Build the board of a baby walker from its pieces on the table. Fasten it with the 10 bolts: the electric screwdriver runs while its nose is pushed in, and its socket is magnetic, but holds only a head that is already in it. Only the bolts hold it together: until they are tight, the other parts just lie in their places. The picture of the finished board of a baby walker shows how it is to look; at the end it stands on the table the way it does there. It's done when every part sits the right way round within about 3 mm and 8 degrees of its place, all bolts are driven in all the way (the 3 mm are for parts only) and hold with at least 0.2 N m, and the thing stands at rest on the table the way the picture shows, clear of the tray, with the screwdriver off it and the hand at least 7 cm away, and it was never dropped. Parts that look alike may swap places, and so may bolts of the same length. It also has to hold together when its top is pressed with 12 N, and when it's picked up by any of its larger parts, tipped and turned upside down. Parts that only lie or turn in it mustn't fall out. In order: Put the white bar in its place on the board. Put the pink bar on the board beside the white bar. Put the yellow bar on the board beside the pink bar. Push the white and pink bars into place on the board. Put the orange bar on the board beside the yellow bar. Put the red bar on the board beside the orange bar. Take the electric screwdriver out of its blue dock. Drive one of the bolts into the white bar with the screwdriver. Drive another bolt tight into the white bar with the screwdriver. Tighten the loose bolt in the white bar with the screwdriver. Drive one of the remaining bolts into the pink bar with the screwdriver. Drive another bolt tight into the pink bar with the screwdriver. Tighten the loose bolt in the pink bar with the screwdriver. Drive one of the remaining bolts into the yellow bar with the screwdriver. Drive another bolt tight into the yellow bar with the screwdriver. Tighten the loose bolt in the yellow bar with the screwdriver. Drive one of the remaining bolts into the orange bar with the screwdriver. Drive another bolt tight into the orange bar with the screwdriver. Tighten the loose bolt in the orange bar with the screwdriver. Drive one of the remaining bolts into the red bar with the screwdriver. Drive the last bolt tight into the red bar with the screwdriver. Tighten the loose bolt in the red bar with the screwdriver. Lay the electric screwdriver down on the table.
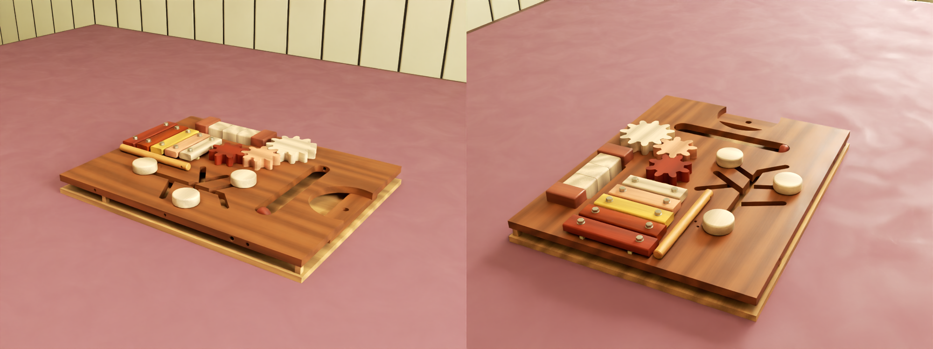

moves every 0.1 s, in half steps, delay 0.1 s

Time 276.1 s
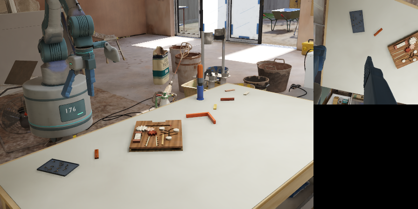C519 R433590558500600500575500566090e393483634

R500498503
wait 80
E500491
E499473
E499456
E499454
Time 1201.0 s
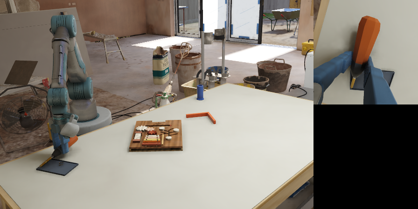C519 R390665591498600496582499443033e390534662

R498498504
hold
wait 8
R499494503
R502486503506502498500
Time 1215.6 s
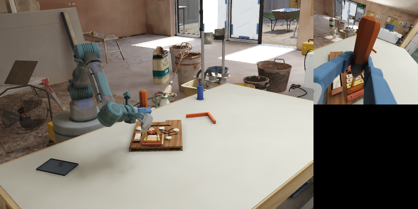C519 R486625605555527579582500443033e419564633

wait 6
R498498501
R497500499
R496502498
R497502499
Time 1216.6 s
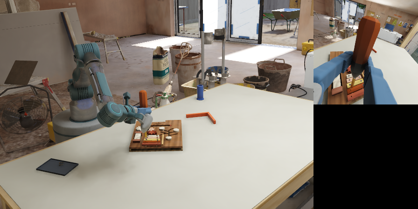C519 R486626605555527579582500443033e419564632

R498502501
R498500501
hold
R499498503
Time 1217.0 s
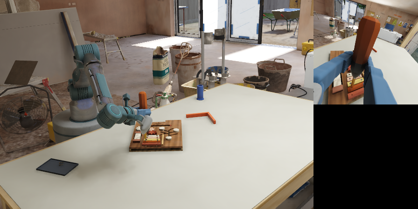C519 R486627604555527579582500443033e419565632

hold
R501498504
R499498503
R499500503
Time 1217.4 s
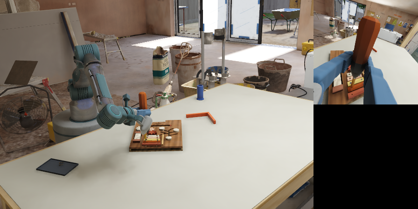C519 R486627604555527579582500443033e419565632

hold
R501500502
hold
R499500503
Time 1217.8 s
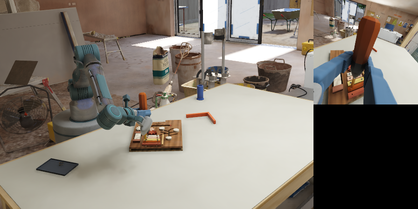C519 R486628604555527579582500443033e419565631

R499500503
R499500503
hold
R501498504
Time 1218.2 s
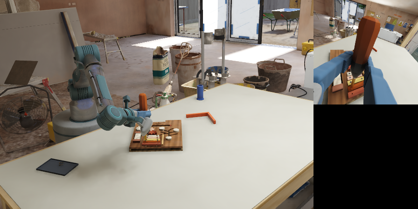C519 R486629604555527579582500443033e419566631

hold
R499498503
hold
R499500503
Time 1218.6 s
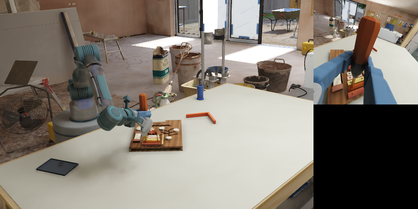C519 R486629604555527579582500443033e419566631

hold
R499496503
hold
hold
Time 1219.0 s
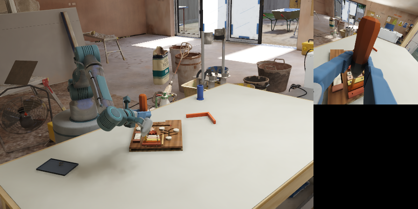C519 R486629604555527579582500443033e419566631

hold
hold
hold
hold
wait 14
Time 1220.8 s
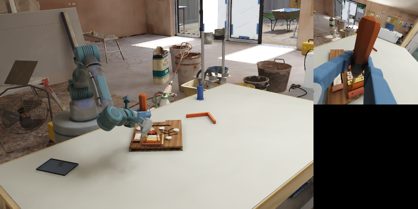C519 R486629604555527579582500443033e419566631

hold
hold
hold
hold
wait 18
